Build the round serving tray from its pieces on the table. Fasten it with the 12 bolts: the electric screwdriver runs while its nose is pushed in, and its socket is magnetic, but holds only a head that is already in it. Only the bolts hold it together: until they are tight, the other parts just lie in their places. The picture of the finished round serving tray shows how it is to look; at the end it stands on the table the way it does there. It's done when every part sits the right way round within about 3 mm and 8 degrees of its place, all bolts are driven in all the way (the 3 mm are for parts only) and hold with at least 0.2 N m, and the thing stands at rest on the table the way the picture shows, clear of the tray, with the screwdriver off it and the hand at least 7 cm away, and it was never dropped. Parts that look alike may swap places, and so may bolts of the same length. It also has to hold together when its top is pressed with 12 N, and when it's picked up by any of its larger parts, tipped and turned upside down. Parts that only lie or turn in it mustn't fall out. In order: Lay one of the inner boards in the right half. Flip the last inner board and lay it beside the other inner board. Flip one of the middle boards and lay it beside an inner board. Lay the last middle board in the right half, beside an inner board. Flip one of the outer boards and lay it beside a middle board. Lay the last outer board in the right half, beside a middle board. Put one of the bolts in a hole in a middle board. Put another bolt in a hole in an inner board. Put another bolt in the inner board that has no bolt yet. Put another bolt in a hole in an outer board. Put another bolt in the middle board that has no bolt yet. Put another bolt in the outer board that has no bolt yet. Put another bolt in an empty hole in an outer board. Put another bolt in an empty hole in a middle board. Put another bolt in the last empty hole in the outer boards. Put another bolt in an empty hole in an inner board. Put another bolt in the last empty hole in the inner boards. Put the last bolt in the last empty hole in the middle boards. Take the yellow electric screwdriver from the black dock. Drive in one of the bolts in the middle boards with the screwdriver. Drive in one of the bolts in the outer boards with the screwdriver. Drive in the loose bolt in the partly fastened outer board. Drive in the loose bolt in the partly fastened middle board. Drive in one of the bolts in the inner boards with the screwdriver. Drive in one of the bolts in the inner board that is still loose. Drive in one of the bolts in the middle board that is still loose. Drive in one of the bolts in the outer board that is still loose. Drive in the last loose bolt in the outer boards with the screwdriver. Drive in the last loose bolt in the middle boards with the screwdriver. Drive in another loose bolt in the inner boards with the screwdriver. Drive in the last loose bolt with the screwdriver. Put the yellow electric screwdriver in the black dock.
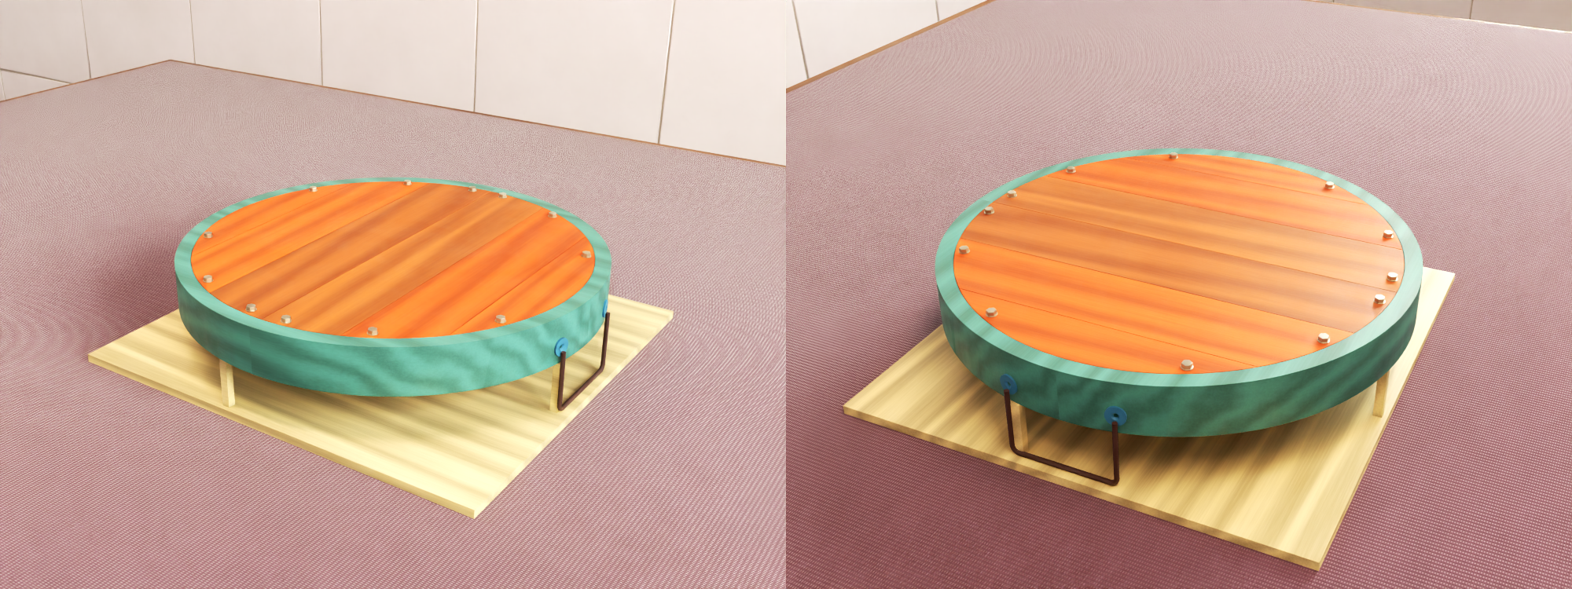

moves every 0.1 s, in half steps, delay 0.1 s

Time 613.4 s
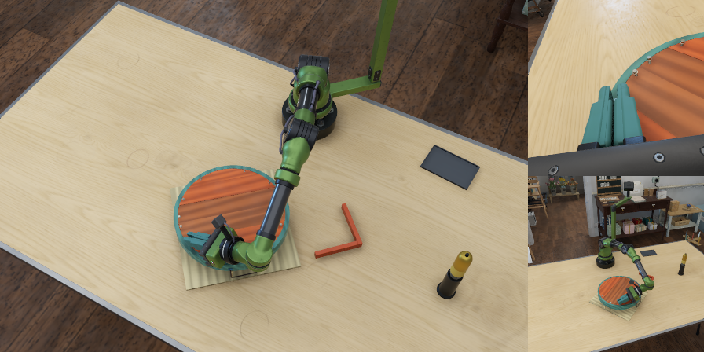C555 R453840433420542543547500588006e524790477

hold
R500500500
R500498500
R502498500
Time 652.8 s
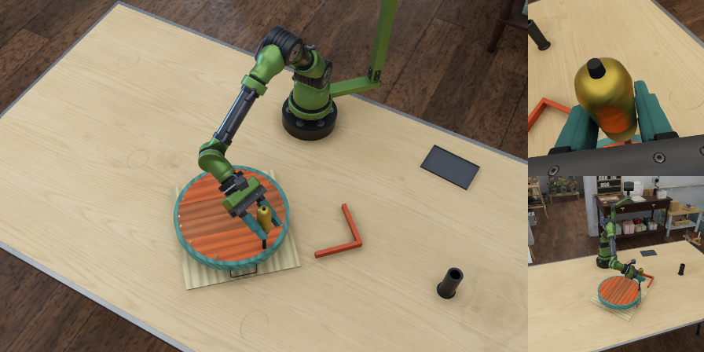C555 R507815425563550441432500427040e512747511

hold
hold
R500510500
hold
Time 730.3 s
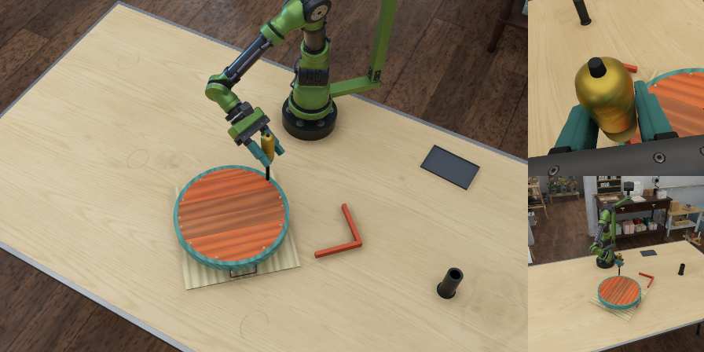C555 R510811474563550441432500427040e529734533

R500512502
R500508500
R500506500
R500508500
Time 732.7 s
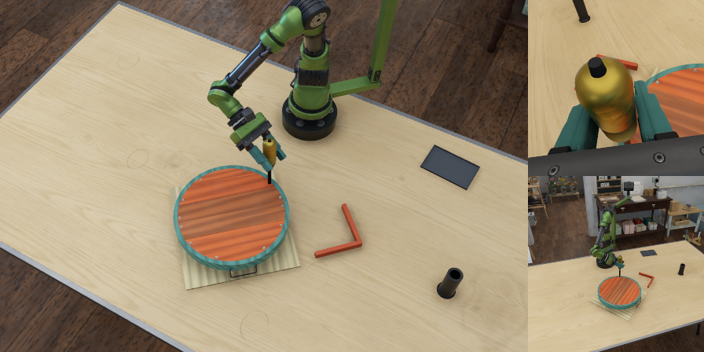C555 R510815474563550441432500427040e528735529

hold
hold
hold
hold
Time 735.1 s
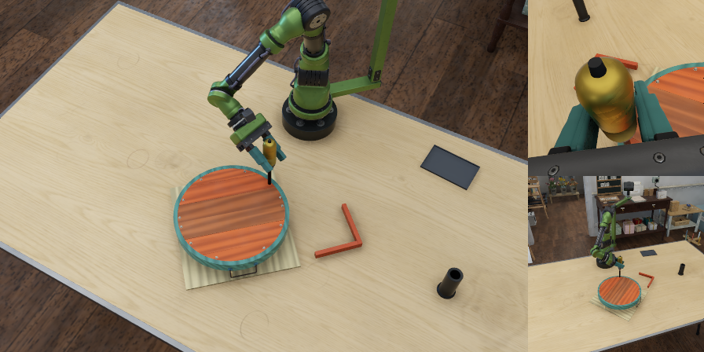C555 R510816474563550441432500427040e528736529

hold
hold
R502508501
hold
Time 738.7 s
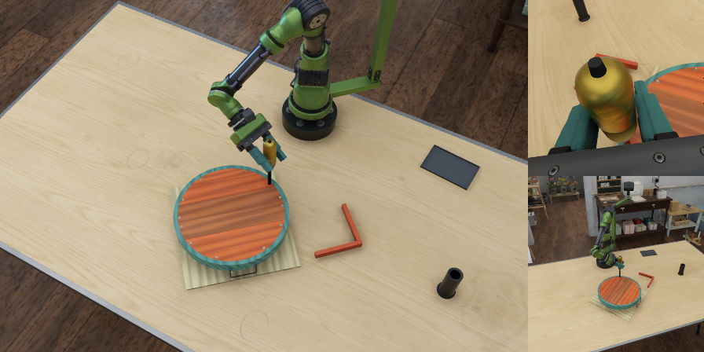C555 R510815474563550441432500427040e529735530

R512466481
R522472464
R528484446
R527498450
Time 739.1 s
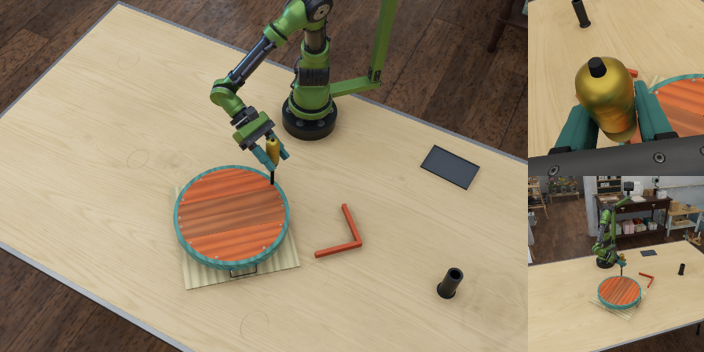C555 R513810470563550441432500427040e530734534

R519508467
R510514483
R503514493
R498510500
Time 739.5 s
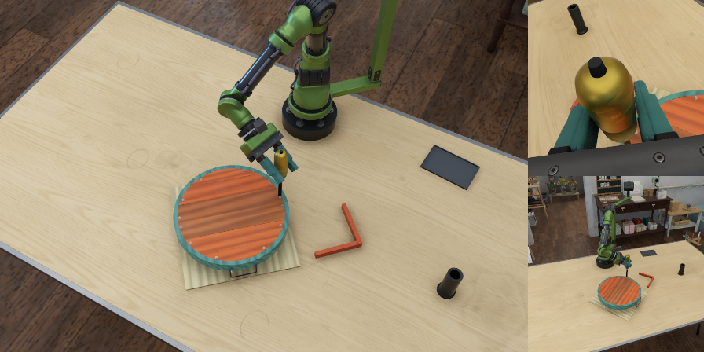C555 R518812462563550441432500427040e532735529

R498506500
R500506500
R500508502
R500510502500500502500
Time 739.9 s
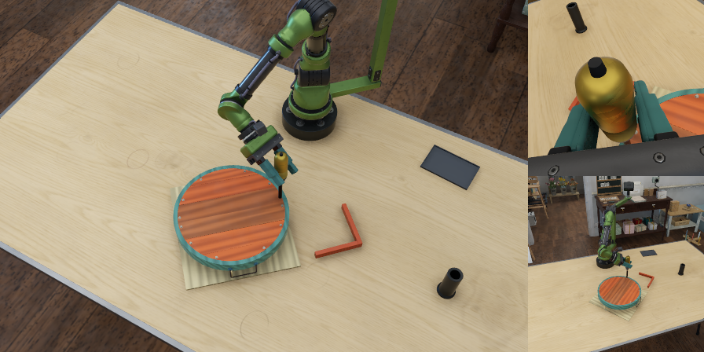C555 R517813462563550441432500427040e532735528

R500512500
R500510500
R502508500
R502510500
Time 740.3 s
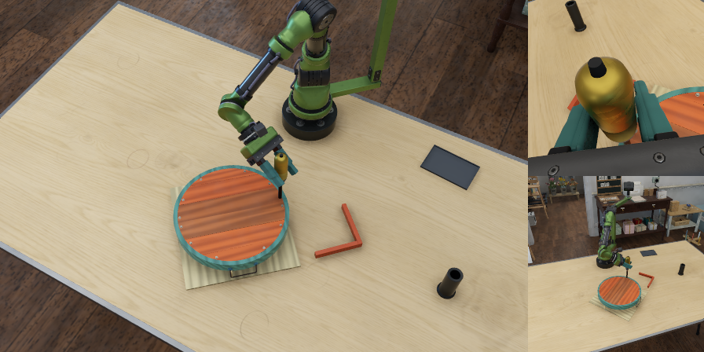C555 R517814462563550441431500427040e532736528

hold
R500508502
R502508501
hold
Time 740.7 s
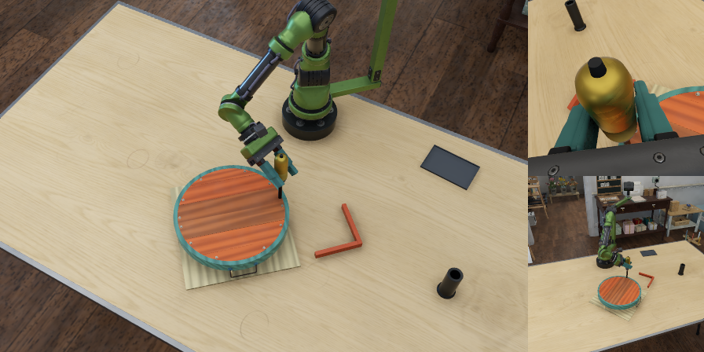C555 R517815462563550441431500427040e532736527

R502510500
hold
hold
hold
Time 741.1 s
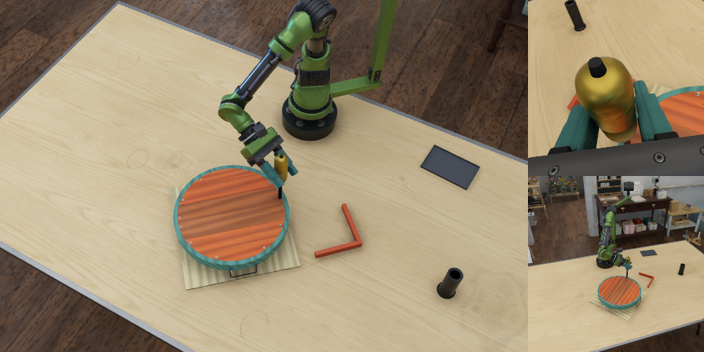C555 R517815462563550441431500427040e532736527

hold
hold
R500508502
hold
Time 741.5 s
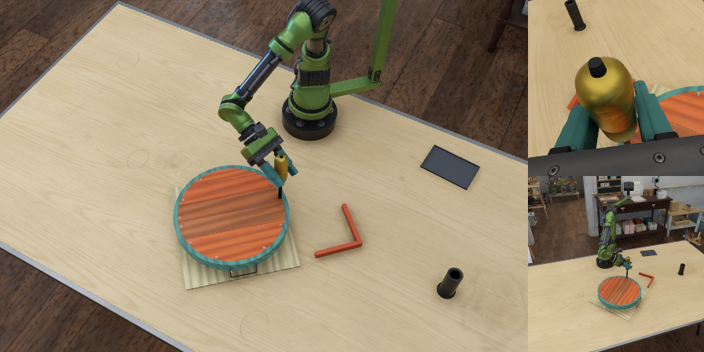C555 R517815462563550441431500427040e532736527

hold
hold
R502508501
hold
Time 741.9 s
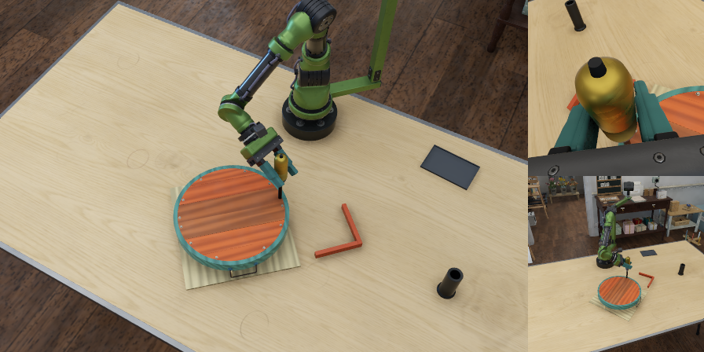C555 R517815462563550441431500427040e532736527

R502510500
hold
hold
hold
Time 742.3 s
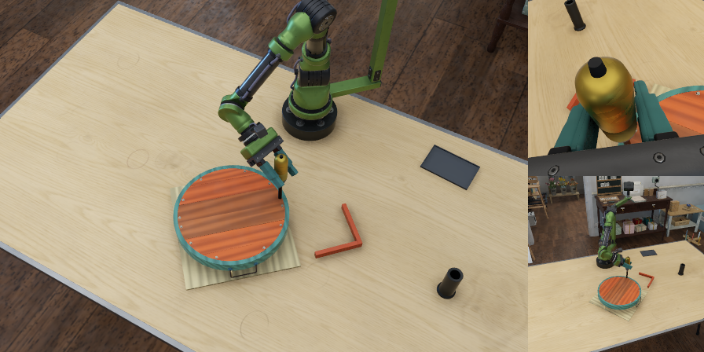C555 R517815462563550441431500427040e532736527

hold
R500510502
hold
hold
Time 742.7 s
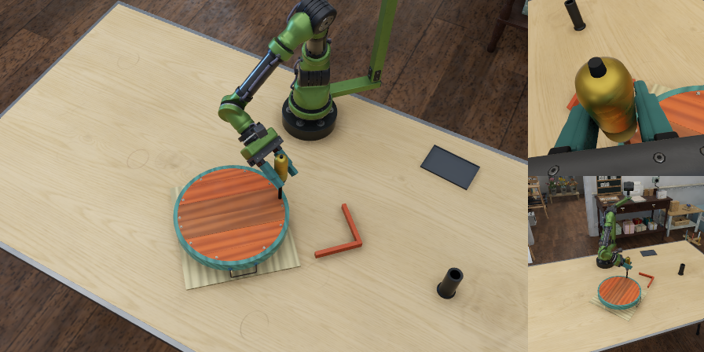C555 R517815462563550441431500427040e531736526

hold
hold
R502510501
hold
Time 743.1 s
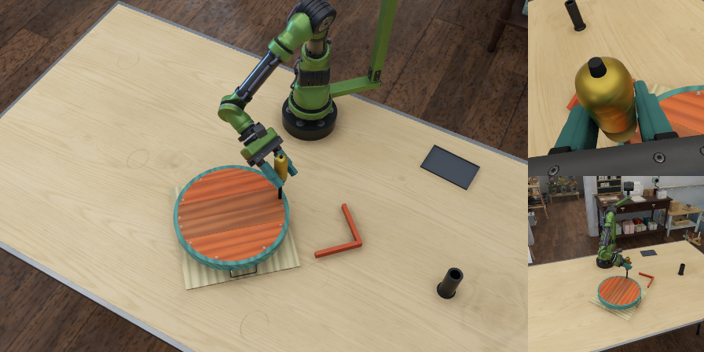C555 R517815462563550441431500427040e531736526

hold
hold
R502510500
hold
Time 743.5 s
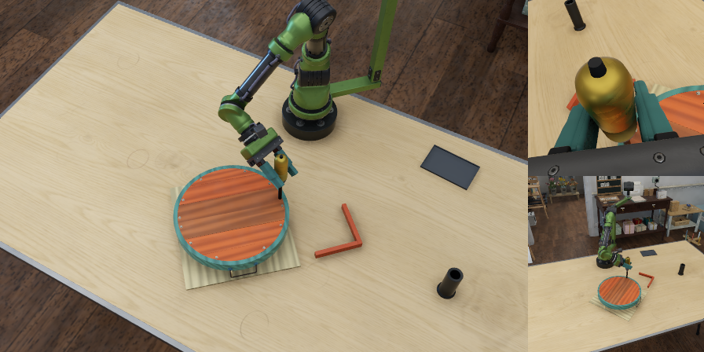C555 R517816462563550441431500427040e532736526

hold
hold
hold
hold
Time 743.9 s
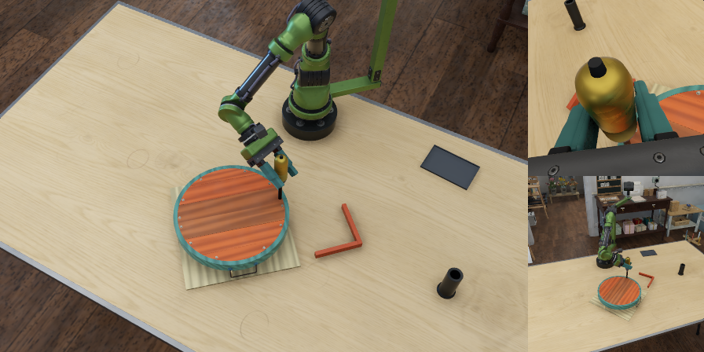C555 R517816462563550441431500427040e532736526

hold
hold
hold
hold
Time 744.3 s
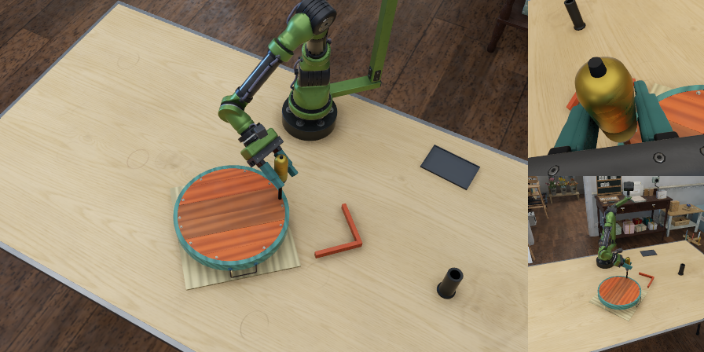C555 R517816462563550441431500427040e532736526

R500508502
hold
hold
hold
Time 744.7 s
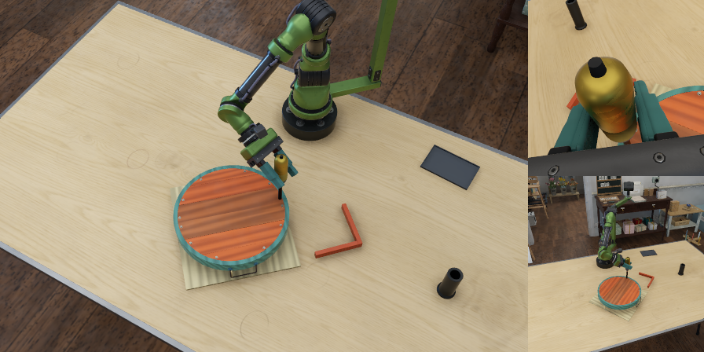C555 R517816462564550441432500427040e531736526

hold
hold
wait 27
R502506501
R502494501
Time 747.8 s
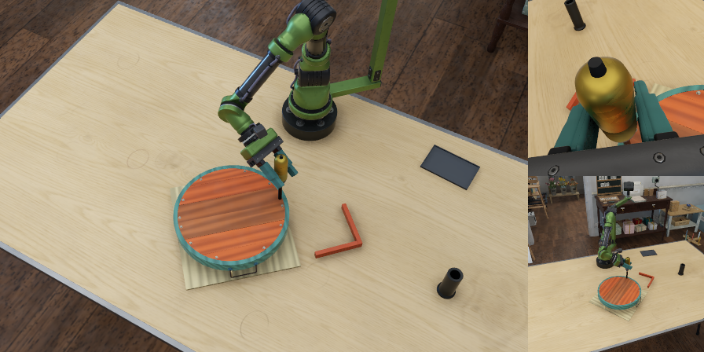C555 R517816462563550441431500427040e531736526

R501480498
R503472487
R506464474500500498500
R507480470
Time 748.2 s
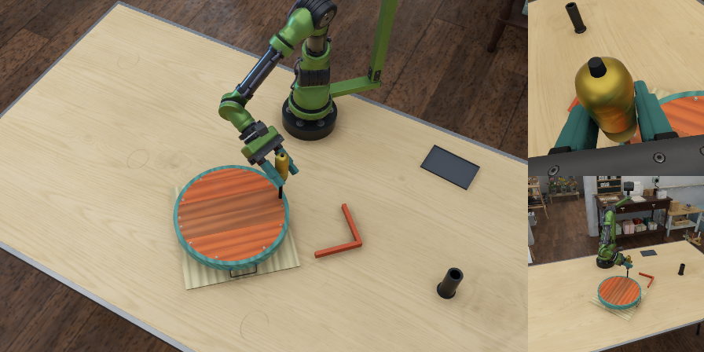C555 R518811459563550441432500427040e532735530

R505496470
R504510481
R501514494
R500514500
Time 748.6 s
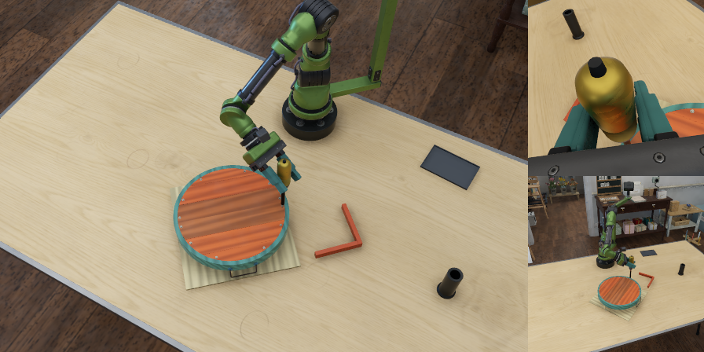C555 R519811455563550441432500427040e533736526

R500510500
R500508500
R498508500
R500512502
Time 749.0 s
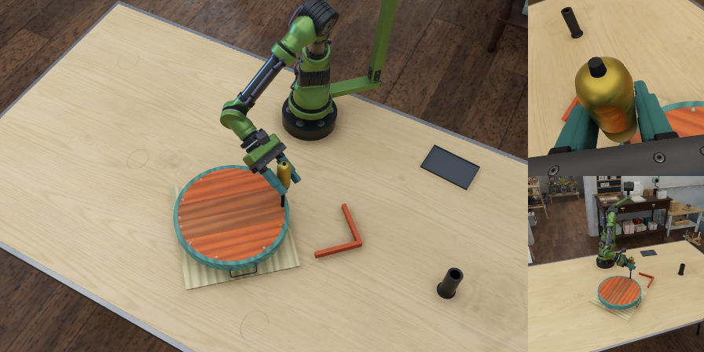C555 R519813455563550440431500427040e533737525

R500512502
R500512500e505506486
R502512500
R502512501
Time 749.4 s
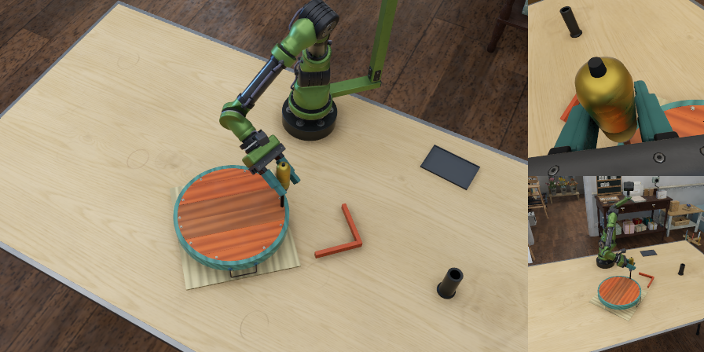C555 R519814455563550441431501427040e533737523

hold
R502512501
R502510500
hold
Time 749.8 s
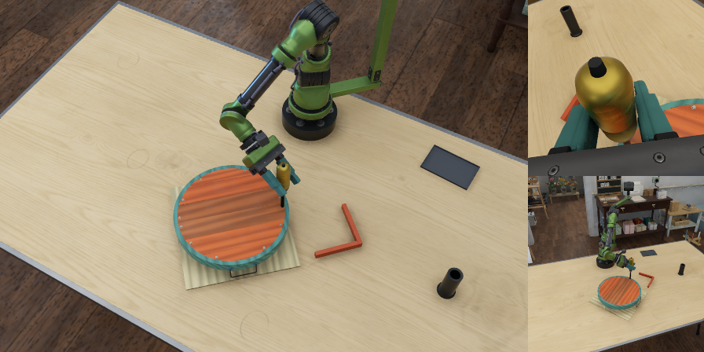C555 R519815455563550441431501427040e533738522

hold
hold
hold
hold
